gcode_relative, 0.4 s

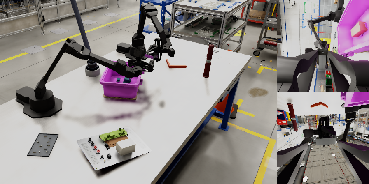R 425 29 216, -11 99 1, -99 -11 -1, 66. L 382 101 220, -14 -99 0, 0 0 -100, 18. Camera 1162 -1195 852, -47 72 -52, 83 56 3

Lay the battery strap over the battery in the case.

T1 G91 G1 X-9.5 Y21.1 Z3.4 A0.8 B0.3 C-3.1 S65.9
T2 G91 G1 X-0.4 Y0.0 Z0.3 A0.0 B0.0 C0.0 S8.5
